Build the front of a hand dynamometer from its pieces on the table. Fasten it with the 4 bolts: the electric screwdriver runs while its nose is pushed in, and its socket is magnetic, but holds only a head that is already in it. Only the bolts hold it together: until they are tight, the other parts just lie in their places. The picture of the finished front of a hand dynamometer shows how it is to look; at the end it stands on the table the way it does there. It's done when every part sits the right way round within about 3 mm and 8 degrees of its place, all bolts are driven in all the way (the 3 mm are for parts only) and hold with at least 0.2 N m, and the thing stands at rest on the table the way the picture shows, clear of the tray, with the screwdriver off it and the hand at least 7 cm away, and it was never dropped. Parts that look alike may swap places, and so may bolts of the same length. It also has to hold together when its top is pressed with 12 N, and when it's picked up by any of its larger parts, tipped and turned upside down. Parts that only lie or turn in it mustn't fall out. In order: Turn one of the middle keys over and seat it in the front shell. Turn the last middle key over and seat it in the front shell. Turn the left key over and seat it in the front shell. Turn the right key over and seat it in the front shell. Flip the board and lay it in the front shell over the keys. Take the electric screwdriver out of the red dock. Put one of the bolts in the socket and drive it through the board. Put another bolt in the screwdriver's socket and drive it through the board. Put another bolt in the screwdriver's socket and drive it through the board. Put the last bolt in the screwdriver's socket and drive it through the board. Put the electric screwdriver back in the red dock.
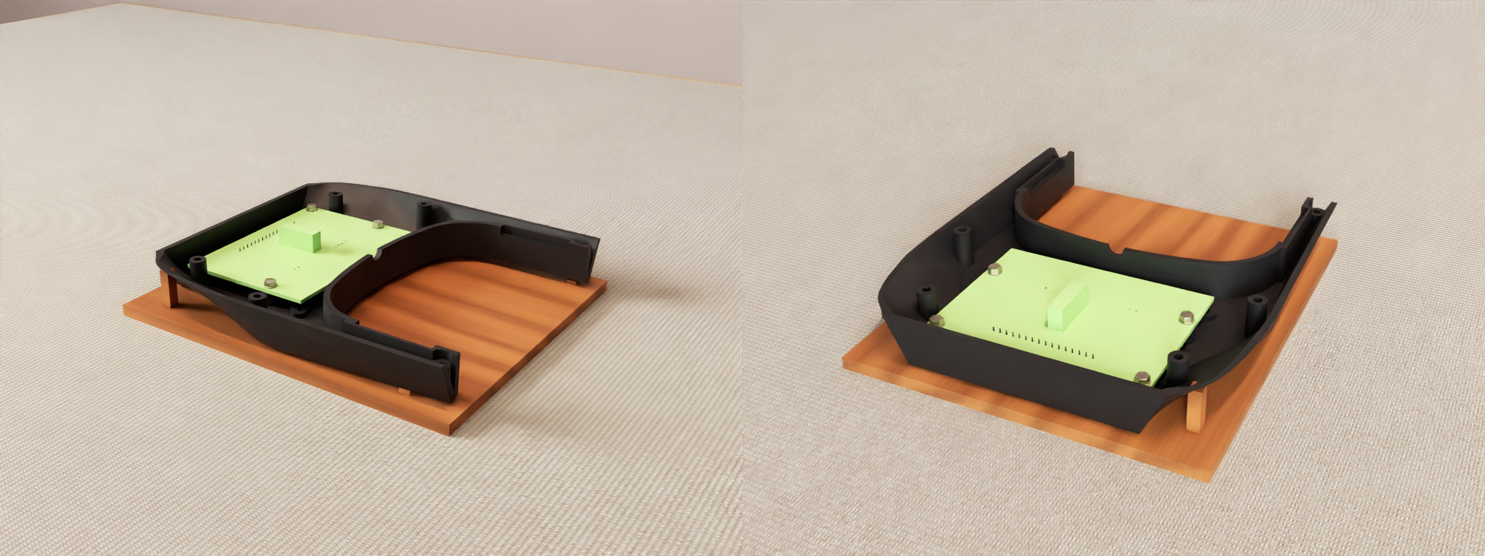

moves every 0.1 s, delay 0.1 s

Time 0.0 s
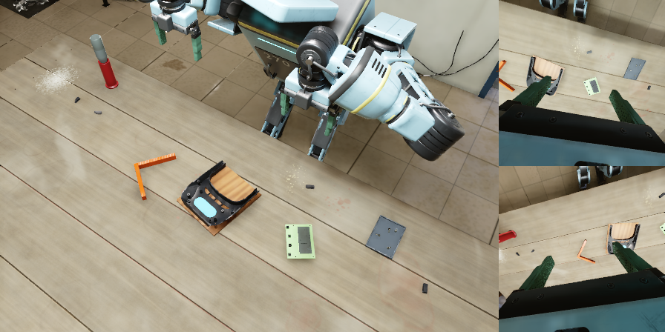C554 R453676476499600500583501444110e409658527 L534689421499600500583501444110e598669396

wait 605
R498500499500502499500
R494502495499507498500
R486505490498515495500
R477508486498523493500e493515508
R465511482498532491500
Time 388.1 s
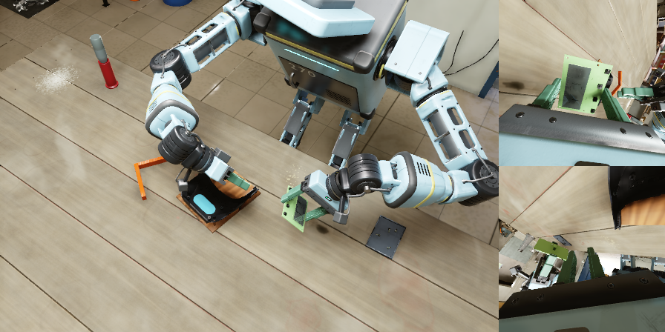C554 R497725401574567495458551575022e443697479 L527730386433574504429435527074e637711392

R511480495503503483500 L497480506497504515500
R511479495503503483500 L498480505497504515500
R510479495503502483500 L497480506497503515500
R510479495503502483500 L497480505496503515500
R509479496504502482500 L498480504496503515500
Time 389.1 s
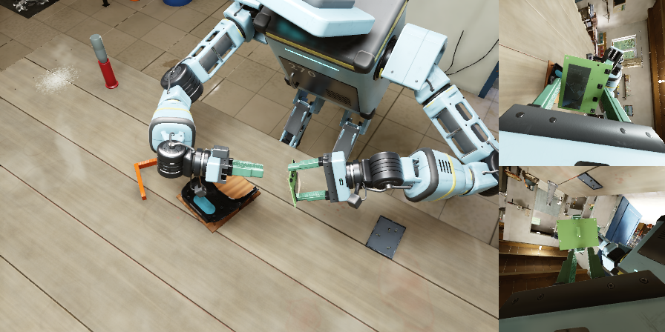C554 R508703395599511493500554584022e450707475 L525708391404528506478413545074e652711399

R515489497502500491500 L498481505496502515500
R516493498502500495500 L498482504496501513500
R515496499501500498500 L498485503496500511500
R512498499 L499488503497500509500
R509501499 L500492502498501506500
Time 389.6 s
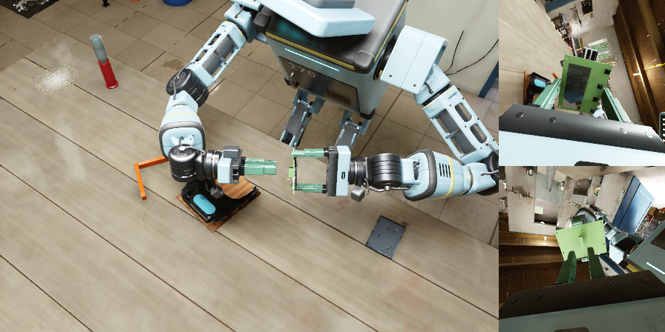C554 R516698394600499494506551586022e454710474 L524699393400504506499414551074e653715401

R505501499 L500496501499501503500
hold
L500499500
hold
hold
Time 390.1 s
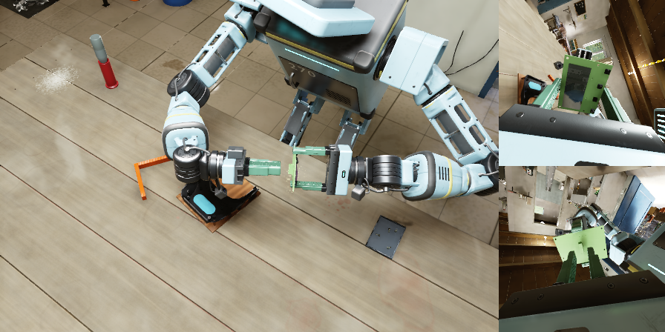C554 R517698394600499494506551586022e455710473 L524697393400500507503415552074e653717402

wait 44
R501500500
R503500500500500499497
R506500499499500499509
R509500499
R510500499500500500497
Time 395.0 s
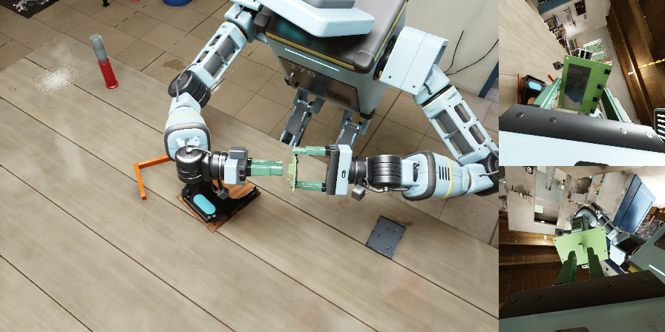C554 R519698394600498494506552585021e455711473 L524697393400500507503415552074e653717402

R510500499
R509500499500500499500
R507500500
R504500500
R502500499
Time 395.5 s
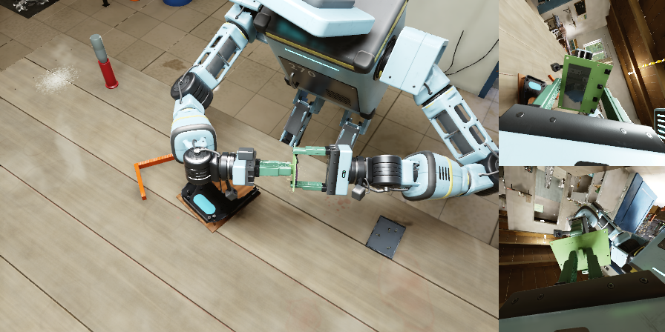C554 R524698393600497494507552585018e457712472 L524697393400500507503415552074e653717402

R501500499
hold
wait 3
R500500500500500500494
hold
R500500500500500500494
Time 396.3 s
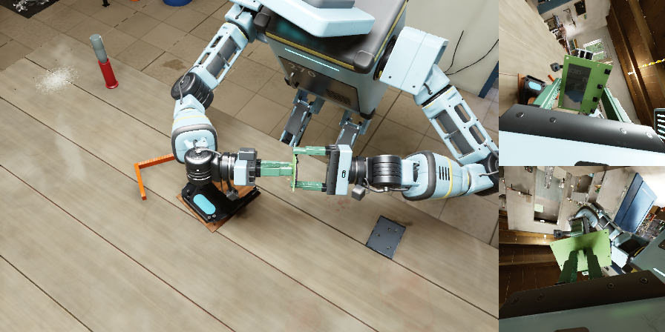C554 R524698393600497494507552585015e457712472 L524697393400500507503415552074e653717402

R500500500500500500496
R500500500500500500497
hold
hold
R500500500500500500497
hold
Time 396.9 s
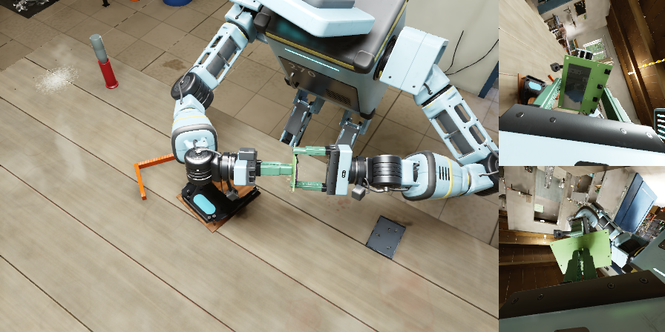C554 R524698393600497494507552585006e457712472 L524697393400500507503415552074e653717402

R500500500500500500504
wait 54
L500500500500500501514
L500500500500500501512
L500500500500500500500
hold
hold
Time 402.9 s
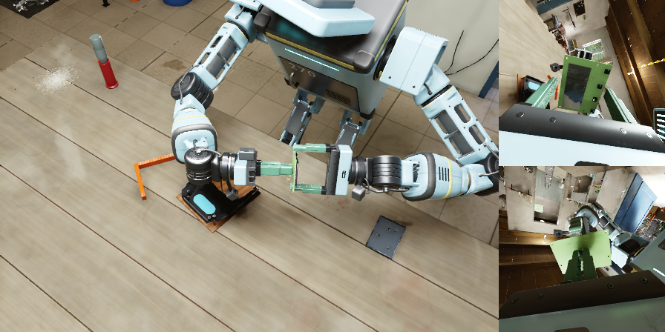C554 R524698393600498494507552585006e457712472 L524697393400500507504415552088e653717402

hold
hold
L501500500
R498500500 L504500500
R496500500 L508500500
R492501501500500501500 L514500499
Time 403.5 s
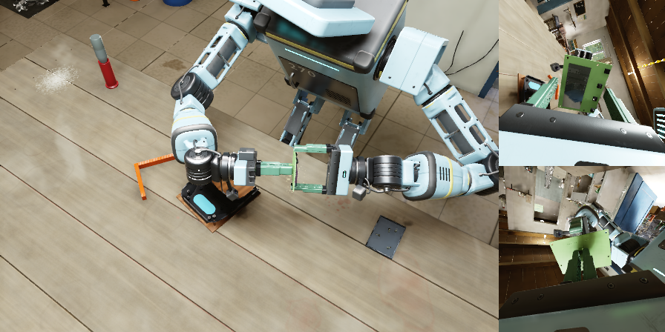C554 R524698393600497494507552585006e457712472 L525697393400500507503415552086e653717403

R489504502499500503500 L520500499
R486507503499500506500 L526500499e520503519
R484511504499500509500 L531501498
R482514505499500512500 L534501497e521511529
R482516506499499515500 L534500498e515520531
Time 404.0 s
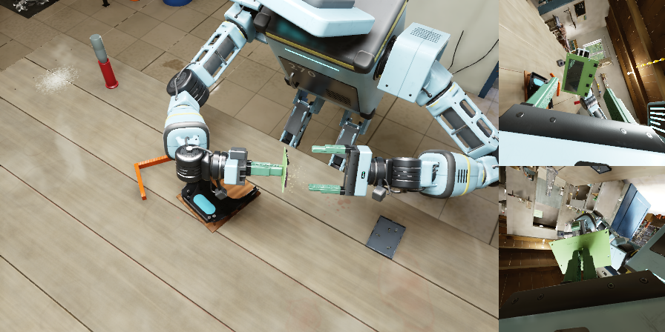C554 R517701394600506493503553585006e454710474 L537697392400500506503415552086e663717411

R481517506498499517500 L531500498e507528531
R481519506498499518500 L524501498e500527525
R480519506498498518500 L515501498e496521516
R479519507499498518500 L507501499e494515508
R480518507499499518500
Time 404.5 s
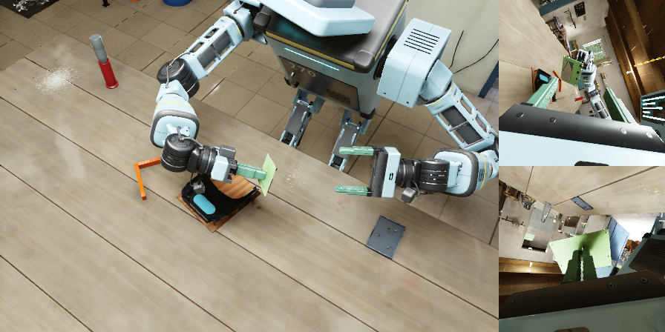C554 R507711398593536495484554583006e448702476 L551698392400500507503415552086e667729425

R480518507499498518500
R480517507498498518500
R480517506498498518500
R479517506499498518500
R479517506500497517500
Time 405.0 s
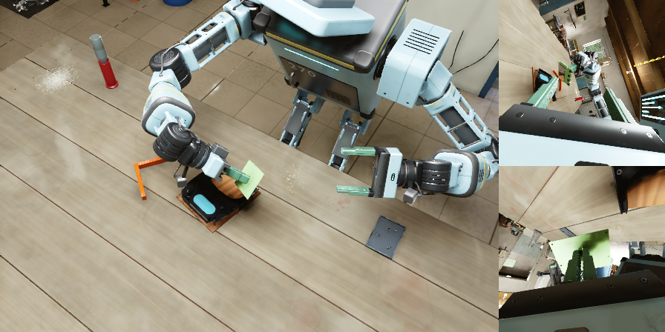C554 R496721401576565496464548580006e443695479 L552698392400500507504415552086e666730426

R479517507500497517500
R479517507499498518500
R478517507499498518500
R478516507500497518500
R479517506500497518500
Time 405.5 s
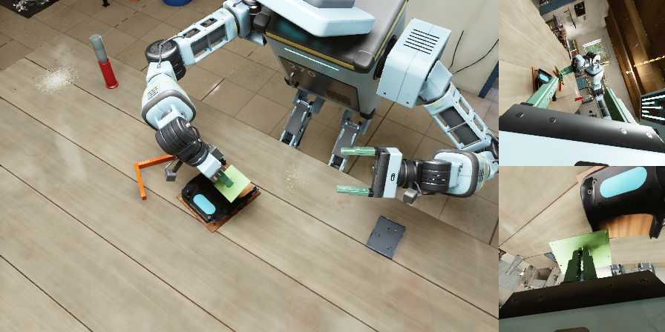C554 R484730405551586498447534578006e441689481 L552698392400500507504415552086e666730426

R479517506500497517500
R479518506500497517500
R480517506500497517500
R482517505501497516500e501492499
R485518504501497514500
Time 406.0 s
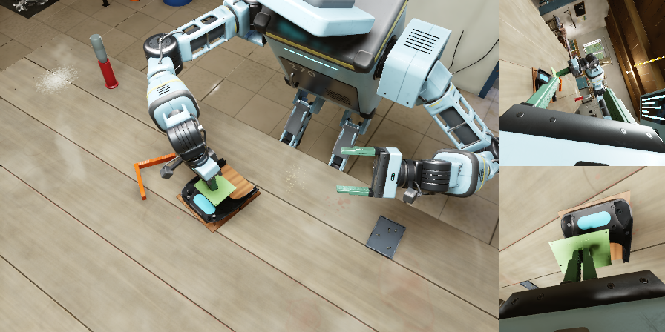C554 R473739408520598500435514574006e440686482 L552698392400500507504415552086e666730426

R488517503500498511500
R492516503500499507500
R495513503501499504500
R498509501
R500506500
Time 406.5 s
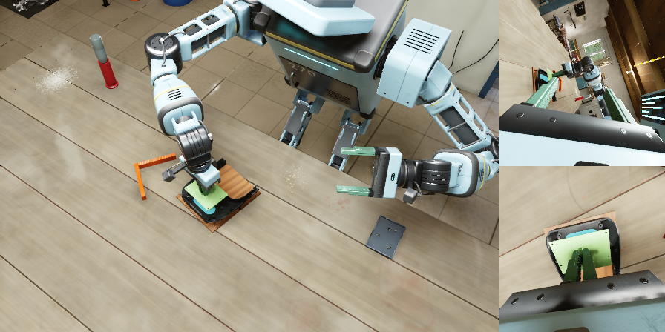C554 R467748410503600501431501572006e440686482 L552698392400500507503415552086e666730426

R500503500
hold
hold
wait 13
R500502500
R500505500
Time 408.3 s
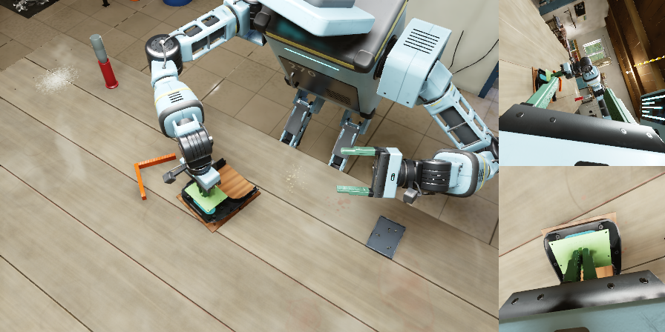C554 R467750410502600502430501572006e440686481 L552698392400500507503415552086e666730426

R500509500
R501511500
R501512499
R500511499499500500500
R500509500
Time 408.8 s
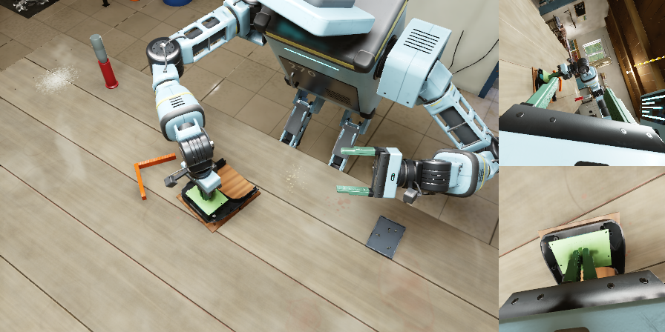C554 R467755410502600502430500572006e441689481 L552698392400500507503415552086e666730426

R500507500
R500505500
R500504500
R500503500
R500502500
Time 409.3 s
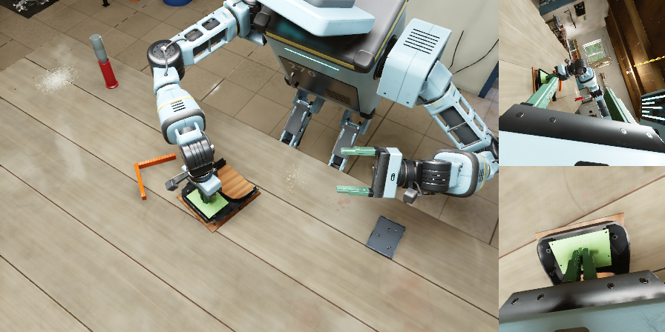C554 R467758410503600501430501572006e441691481 L552698392400500507503415552086e666730426

R500501500
hold
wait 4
R499501500
hold
hold
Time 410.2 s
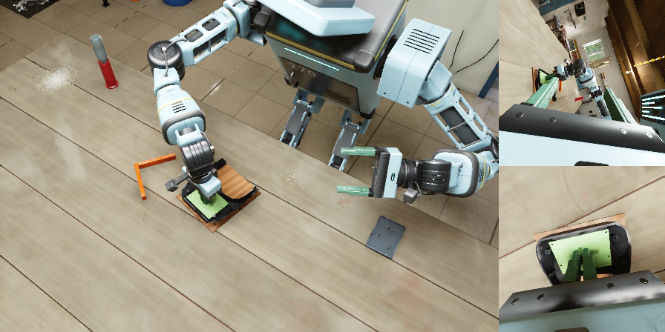C554 R467759410503600501430501572006e441691481 L552698392400500507503415552086e666730426

hold
R500501500
hold
hold
R500502500
hold
R500501500
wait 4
Re500511502
hold
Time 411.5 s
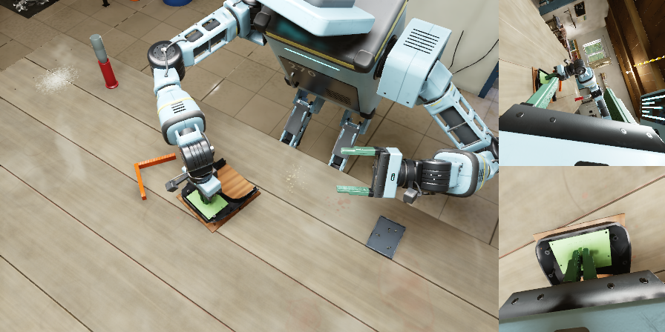C554 R467759410503600501430501572006e441691481 L552698392400500507504415552086e666730426

hold
hold
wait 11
R500501501
hold
hold
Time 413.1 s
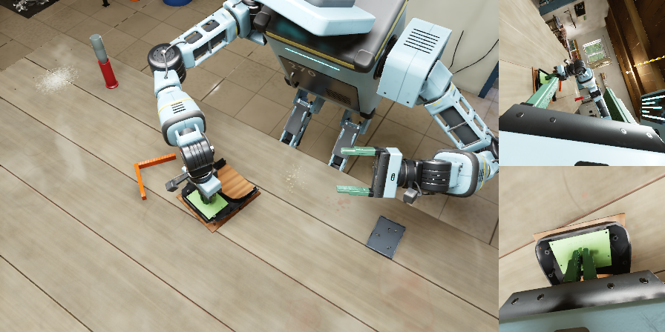C554 R467759410503600501430501572006e441694482 L552698392400500507504415552086e666730426

hold
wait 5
Re500507501
hold
hold
hold
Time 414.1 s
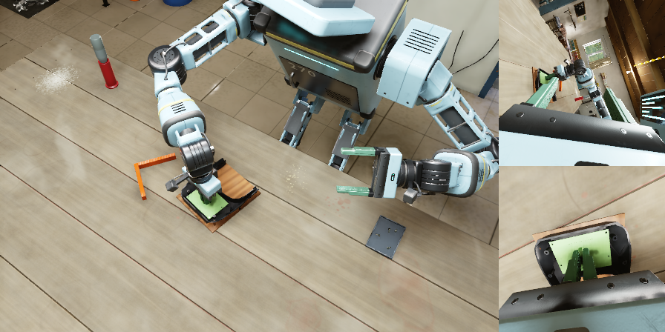C554 R467760410502600501430501572006e441696482 L552698392400500507503415552086e666730426

hold
hold
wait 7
R500500500500500500514
R500500500500500500509
hold
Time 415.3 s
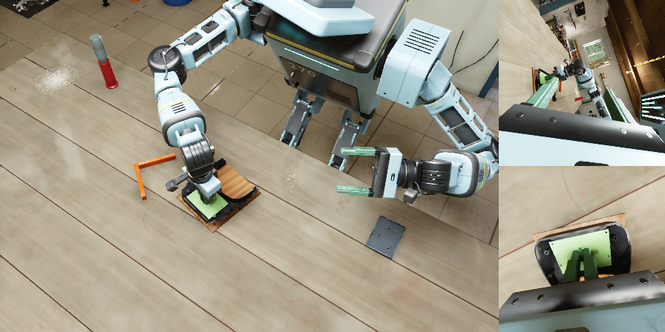C554 R467760410502600501431501572016e441696482 L552698392400500507504415552086e666730426

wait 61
R500499500
R499496500
R499492501500501500500
R498489502
R496486505500502500500
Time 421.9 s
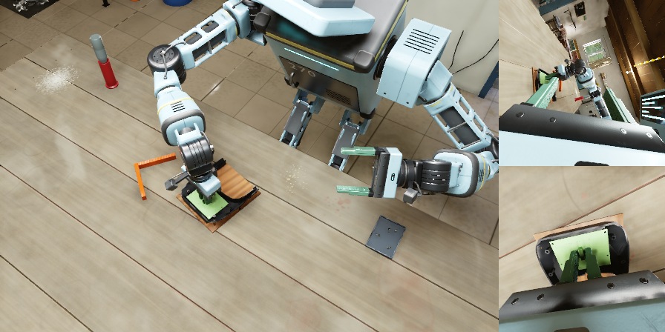C554 R467758410502600501431501572015e440695482 L552698392400500507503415552086e666730426

R491483511500505500500
R485481518500508500500
R480482526500511500500
R477483531500513500504
R475483534501515500500
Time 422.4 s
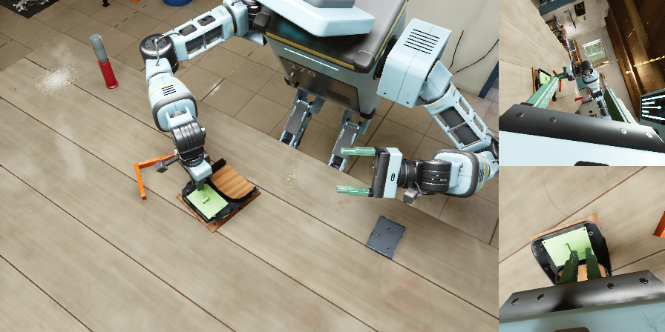C554 R460749418502600500440501580015e434691491 L552698391400500507504415552086e666730426

R474483536501515500507
R473484537500515500500
R472485538500515500521
R471486538501515500500e488491541
R471487537501516500524
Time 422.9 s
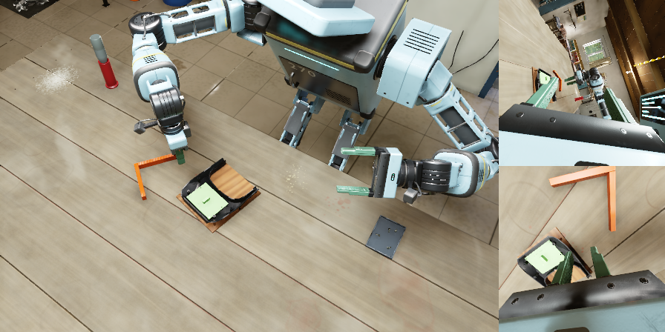C554 R446740438502600499465501594040e424687512 L552698392400500507504415552086e666730426

R473488536501516500500
R474489537501515500509
R473488538501515500500
R472487538500515500500
R472487537500515500500
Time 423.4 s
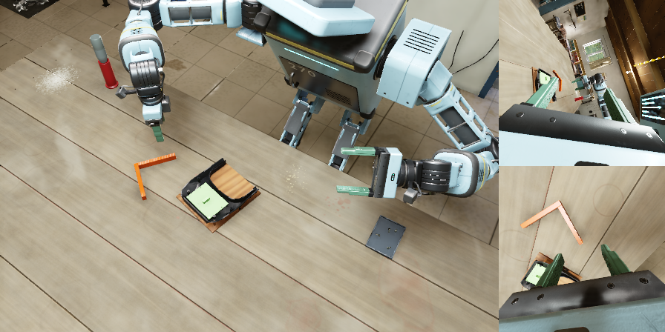C554 R431733458502600500494500600070e420684534 L552698392400500507504415552086e666730426

R472487537501515500500
R472488538501515500500
R473489539500515500500
R474489539500515501500
R474489538501515501500
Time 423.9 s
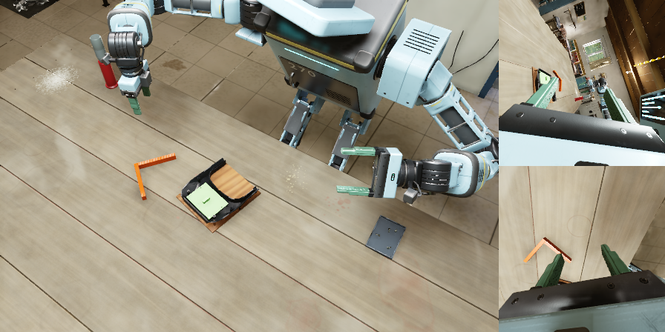C554 R415726479502600499522501597070e423683555 L552698391400500507504415552086e666730426

R474490537501515500500
R474489536500515500500
R473489538500515500500
R472489539500516500500
R471489538501516500500
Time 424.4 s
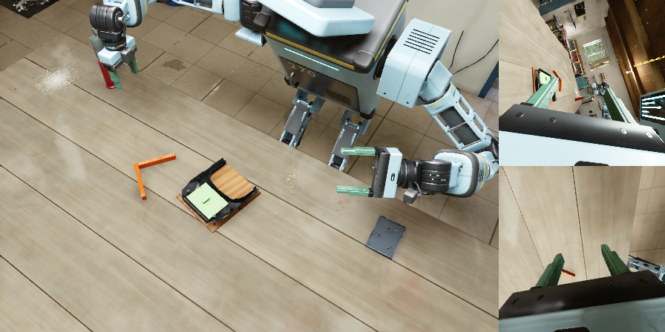C554 R401720500501600499549501587070e428682570 L552698392400500507504415552086e666730426

R471488537501515500500
R472487538500515501500
R472487538500515501500
R473486537500515500500
R473488536501515500500
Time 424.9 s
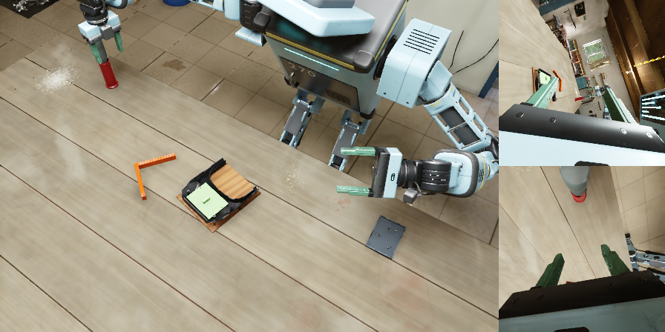C554 R386713521501600499572501569070e432682578 L552698392400500507504415552086e666730426

R474489536501514501500
R477490533500513501500
R481492527500511500500
R486495519501508500500
R491499511501505501500
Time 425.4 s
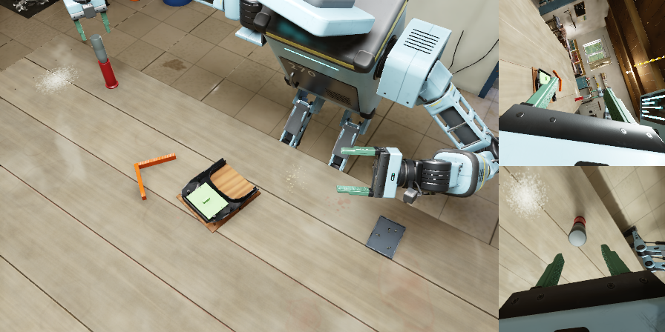C554 R373708539501600498587500549070e432681579 L552698392400500507504415552086e666730426

R495500505
hold
R500500500500500500500
hold
R500500500
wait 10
R500502500500500500503
R500505500
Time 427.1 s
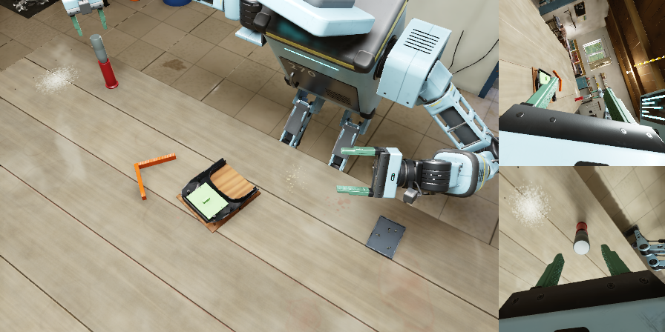C554 R370707542500600499589501545070e432681578 L552698392400500507503415552086e666730426

R500510500500500500494
R500516500
R500521501500500500494
R500523501500500500494
R500523501500500500494
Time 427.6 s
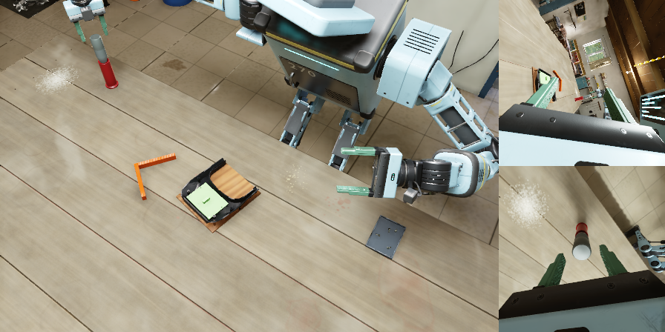C554 R370714542500600499589501545065e433681580 L552698392400500507503415552086e666730426

R500521500500500500494
R499518500500500500494
R499515499
R500511499
R500507499
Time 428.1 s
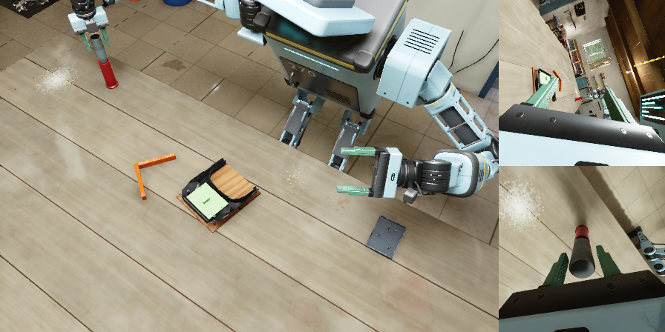C554 R370725542500600499589500545053e435682582 L552698392400500507503415552086e666730426

R500503500
R500501500
hold
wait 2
R500500500500500500460
R500500500500500500460
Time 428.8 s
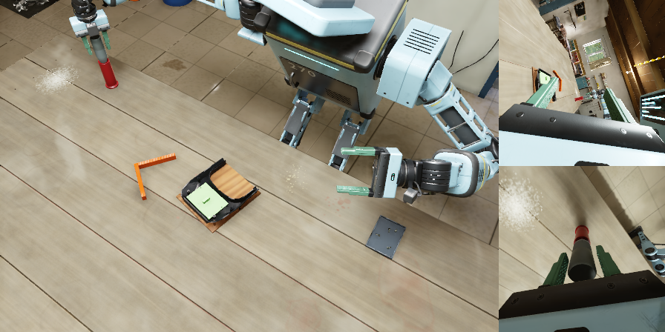C554 R370727542500600499589500545053e435682582 L552698392400500507503415552086e666730426

R500500500500500500460
R499500500500500500463
hold
hold
hold
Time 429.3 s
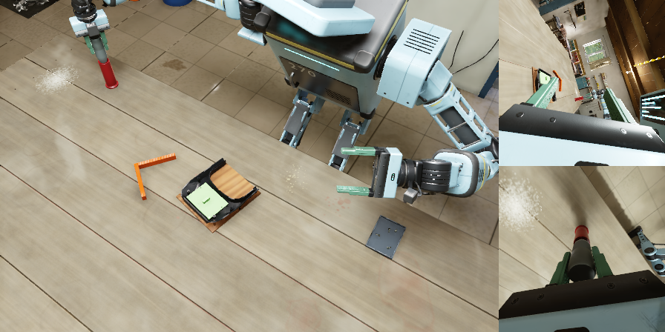C554 R370727542501600499589500545037e435682582 L552698392400500507504415552086e666730426

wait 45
R499499500 L502499500
R499497500 L504499499e497506504
R499493500 L508502499500500498500e497508507
R499489500 L512505499500500496500
R500482501 L515510499500500493500e503504508
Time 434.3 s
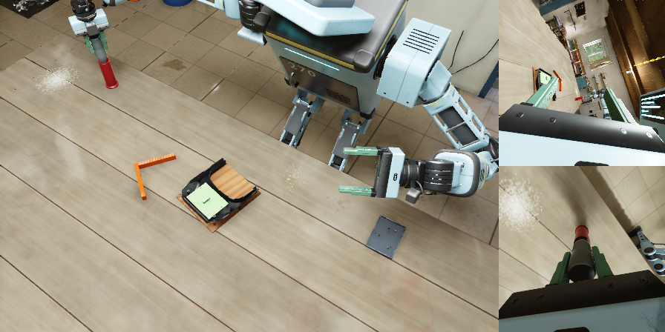C554 R370726542500600499589500545037e434682582 L554698391400501507503415552086e665732428

R501476501 L517514499500500490496e502504508
R501471500 L517518500500500487500
R501468500 L517520500499500485500
R500477500 L511514500499500489500
R500490500 L504505500500500495500
